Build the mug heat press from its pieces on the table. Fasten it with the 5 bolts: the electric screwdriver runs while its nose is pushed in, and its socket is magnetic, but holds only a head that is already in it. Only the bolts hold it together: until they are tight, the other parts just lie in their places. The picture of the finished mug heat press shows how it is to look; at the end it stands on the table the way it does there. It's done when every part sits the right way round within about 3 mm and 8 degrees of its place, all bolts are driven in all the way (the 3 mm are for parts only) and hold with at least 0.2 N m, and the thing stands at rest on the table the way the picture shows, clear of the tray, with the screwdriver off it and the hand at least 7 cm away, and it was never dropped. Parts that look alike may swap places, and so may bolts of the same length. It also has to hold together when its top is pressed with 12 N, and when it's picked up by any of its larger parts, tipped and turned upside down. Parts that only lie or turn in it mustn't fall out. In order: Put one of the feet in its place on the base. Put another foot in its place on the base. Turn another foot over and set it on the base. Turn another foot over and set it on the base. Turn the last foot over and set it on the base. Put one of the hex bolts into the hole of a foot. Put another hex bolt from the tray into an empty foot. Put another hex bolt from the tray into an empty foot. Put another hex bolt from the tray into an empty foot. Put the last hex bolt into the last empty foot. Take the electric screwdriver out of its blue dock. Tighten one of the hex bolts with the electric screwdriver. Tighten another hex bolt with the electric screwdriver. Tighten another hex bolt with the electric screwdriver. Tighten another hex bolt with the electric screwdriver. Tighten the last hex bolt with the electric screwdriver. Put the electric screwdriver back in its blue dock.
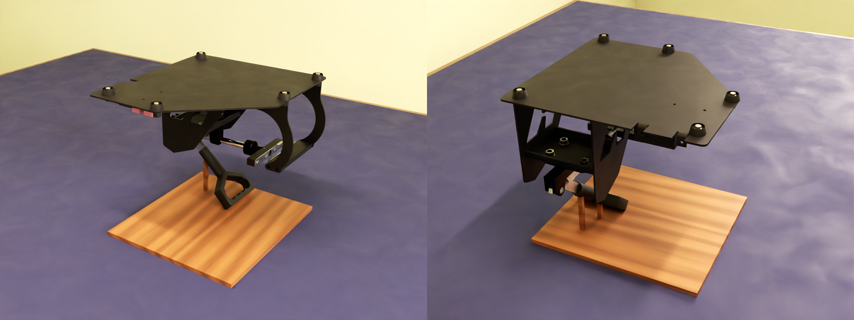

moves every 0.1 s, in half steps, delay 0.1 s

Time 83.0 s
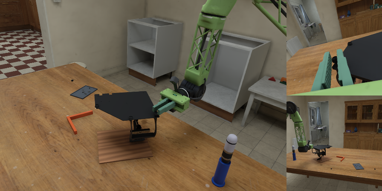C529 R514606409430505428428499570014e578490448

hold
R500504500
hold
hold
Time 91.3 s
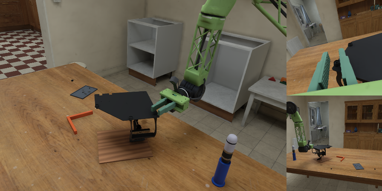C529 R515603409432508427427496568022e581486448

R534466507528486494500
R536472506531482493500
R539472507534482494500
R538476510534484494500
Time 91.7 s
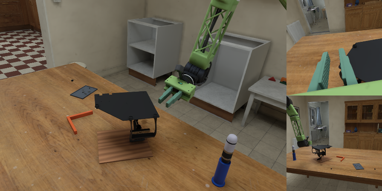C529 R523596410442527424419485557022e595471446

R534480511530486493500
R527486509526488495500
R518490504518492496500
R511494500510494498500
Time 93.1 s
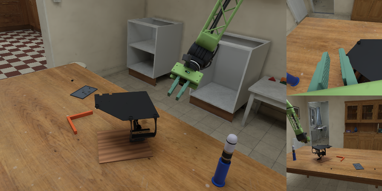C529 R529593412450545426413478545022e606460443

B511494500
B520489500
B528484500
B535480500
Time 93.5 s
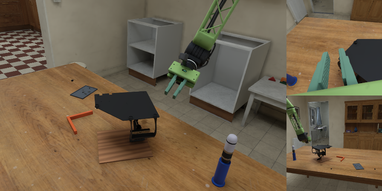C529 R524593417450545426413478545022e600460450

B541477500
B546474500
B551471500
B555469500
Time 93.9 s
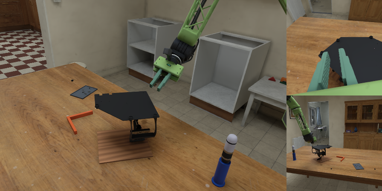C529 R511593430450545426413478545022e588460461

B558467500
B559466500
B560466500
B559467500
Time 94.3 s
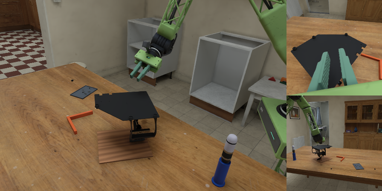C529 R491593450450545426413478545022e568460481

B558467499
B556468499
B552470500
B548473500
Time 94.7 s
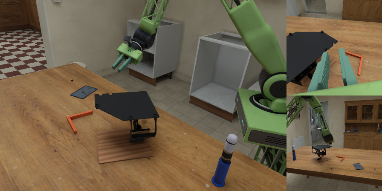C529 R467593473450545426413478545022e542460507

B543477500
B536479500
B529483500
B523488500
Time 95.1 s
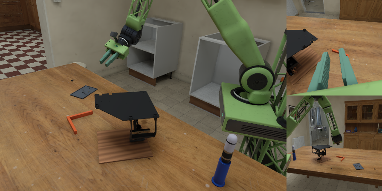C529 R453593488450545426413478545022e529460520

B515491500
B507495500
hold
hold
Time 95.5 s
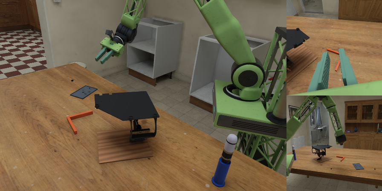C529 R448593492450545426413478545022e525460523

hold
hold
hold
hold
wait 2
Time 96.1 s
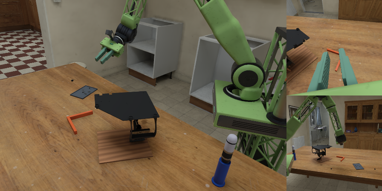C529 R448593492450545426413478545022e525460523

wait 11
R503504501502498499500
R507508502506496498500
R512516504511492496500
R519524506518486496500
R524534508523484494500
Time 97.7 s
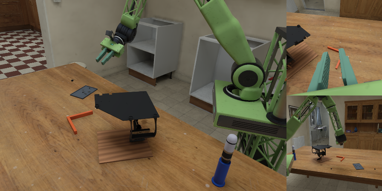C529 R450595493455550426411477539022e526460523

R529540509526482490500
R531542510527480492500
R532544512529478492500
R535546513529480492500
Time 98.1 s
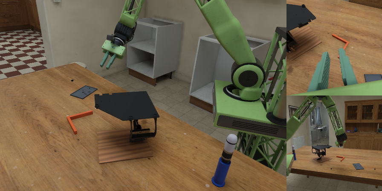C529 R457604495468566432405476522022e526459521

R536548512529480492500
R537548514529480492500
R535548513529480492500
R535546515529480492500
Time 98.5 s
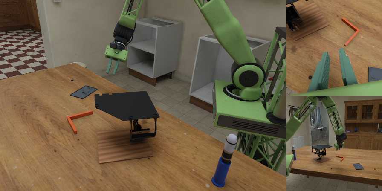C529 R464613497480579442402479504022e524460519

R536546517529478492500
R536544517529478492500
R535544515529478492500
R536546517528478494500
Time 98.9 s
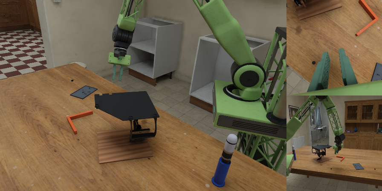C529 R473625501495592460402487482022e521462514

R536548517528480496500
R538552518529480498500
R543558518528478500500
R545560518527478505500
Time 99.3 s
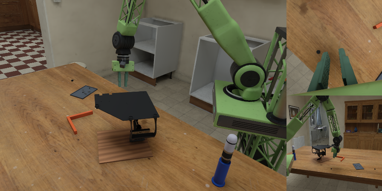C529 R480634504502597477406494467022e517464511

R542560516529480509500
R540556515529482511500
R535554515528482513500
R533550514526484512500
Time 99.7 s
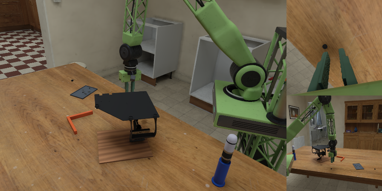C529 R490649509497600501413498451022e508472506

R527548509522486509500
R520540508517490506500
R510532505510494505500
R507524502
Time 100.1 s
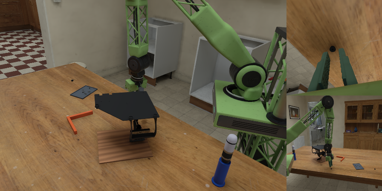C529 R495658511490598514418500442022e499480503

R502516499
hold
R500502500
hold
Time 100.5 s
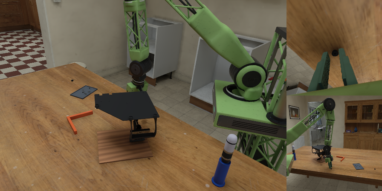C529 R495661511489598515419500442022e497483503

hold
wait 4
R500504500
R500512500
R499516498
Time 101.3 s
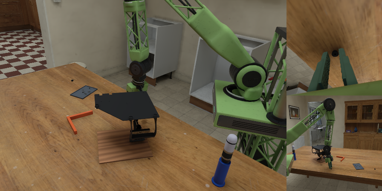C529 R495662511489598515419500442022e497483503

R497514499
R500510500
hold
hold
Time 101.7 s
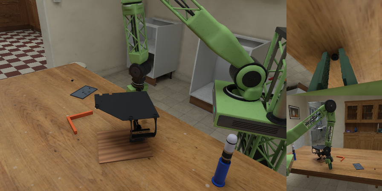C529 R495664511489598515419500442022e494486503

R500500500500500500490
hold
hold
R500500500500500500494
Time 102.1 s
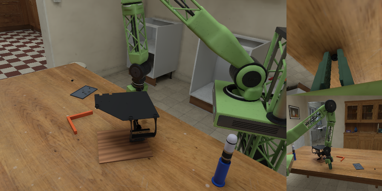C529 R495664511489598515419500442015e494486503

hold
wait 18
R500498500
R500494500497500497500
R502492499493500492500
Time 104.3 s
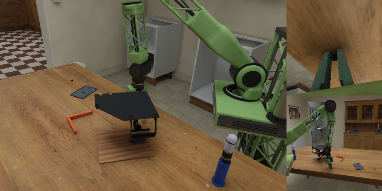C529 R495664511490598515419500442015e494486503

R504494499486500484500
R505496496479500478500
R504496499476500475500
R504494499473500474500
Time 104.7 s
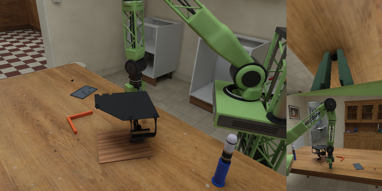C529 R496663510505600501419504441015e497484510

R504494499471500474500
R501492497470500475500
R501492497470500477500
R502492499470500477500
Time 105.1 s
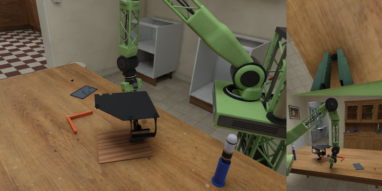C529 R497661510521596482420506440015e498485517

R504494499468502478500
R501494497466502478500
R501496497467502480500
R501498497467502480500
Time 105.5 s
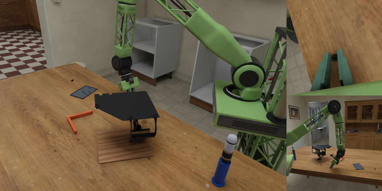C529 R497659509537583458420505440015e495494530

R501498497467504480500
R499496498467502480500
R502496499467502480500
R501496497469502479500
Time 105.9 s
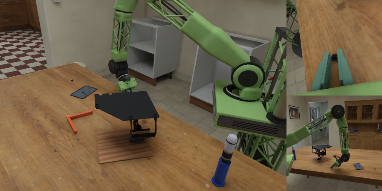C529 R497658509546567441420502440015e491503537

R499498498472502482500
R499500498478502487500
R500506500486502492500
R500510500492502496500
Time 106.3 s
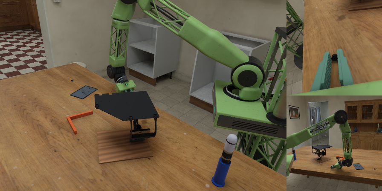C529 R497658508551548429419500441015e486516545

R502508499
R502504499499500498514
R500502500502500499507
hold
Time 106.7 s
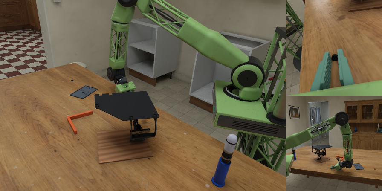C529 R497659508552547428419500442030e486518545

R502498499500500500500
R500500500
hold
R500500500
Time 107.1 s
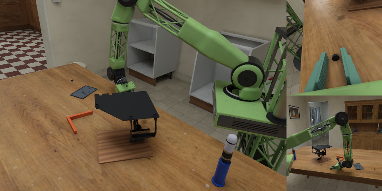C529 R497659508552547428419500442021e486518545

hold
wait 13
R500496500
R500486500
R500480500503500503500
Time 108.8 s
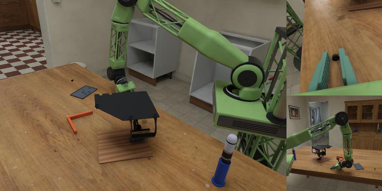C529 R497659508552547428419500442022e486516545

R501486502512498509500
R499494503520496514500
R498502501525496516500
R499504503528496519500
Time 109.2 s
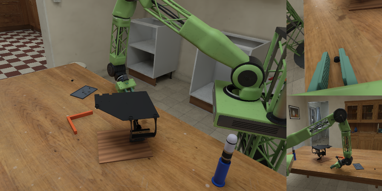C529 R497656509549558435420500440022e490507540

R499504503528496519500
R499502503529496521500
R497504503529496521500
R500502504529496521500
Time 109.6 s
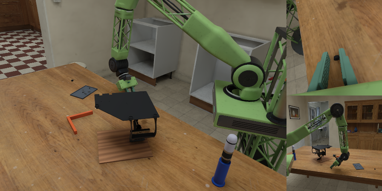C529 R497657509542575448421502439022e493498534

R498502505528496519500
R499502503528496519500
R498504501529494521500
R499506503529494521500
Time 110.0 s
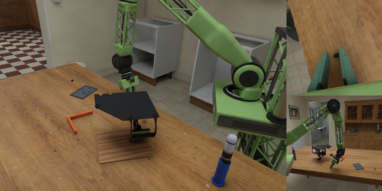C529 R497658510529591469423503436022e498487523

R498504501527496522500
R498504501527498522500
R497504499528498524500
R497504499526498525500
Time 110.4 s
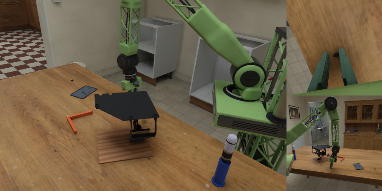C529 R497660510516598488424504435022e500483516

R497504499524498525500
R497504499524498525500
R498504501521498522500
R498502501516498520500
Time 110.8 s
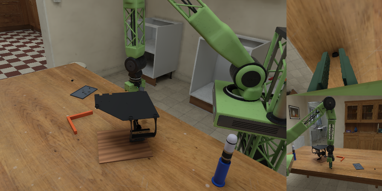C529 R496660510498600506424502435022e499481507

R498504501511500513500
R499504498507500508500
hold
hold
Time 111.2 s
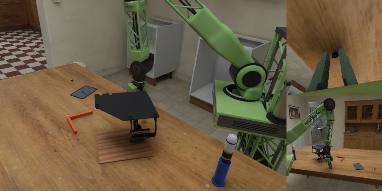C529 R495661511487598515425500434022e497483503

hold
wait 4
R500502500
R500506500
R500512500
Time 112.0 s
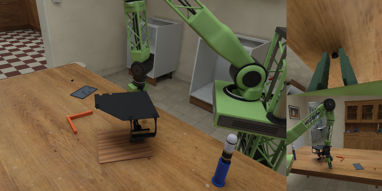C529 R495662510487598516425500434022e496484502

R500514500
R500514500
hold
R500504500
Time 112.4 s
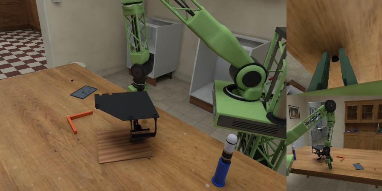C529 R495664511487598516425500434022e494487503

hold
R500500500500500500489
hold
hold
R500502500
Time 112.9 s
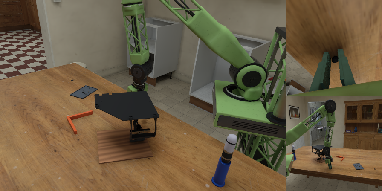C529 R495664511487598516425500434014e494487503

R500502500500500500495
hold
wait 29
R500498500
R502488499499500498500
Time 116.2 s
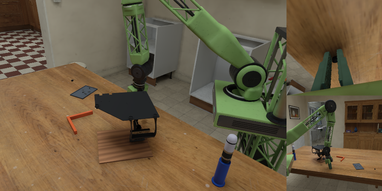C529 R495665511487598516425500434014e494487503

R502476495496500495500
R506464483490500491500
R509458471483500483500
R512456462479498478500
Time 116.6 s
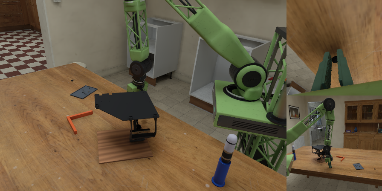C529 R496658508492599511425501434014e501478502

R513458459476498475500
R514458457475498473500
R513454455474498471500
R511452453475498473500
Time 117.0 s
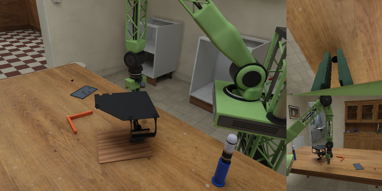C529 R499649499510599494426503433014e508471501

R511450453473500474500
R514450450470502477500
R513452448468502478500
R512450446468502478500
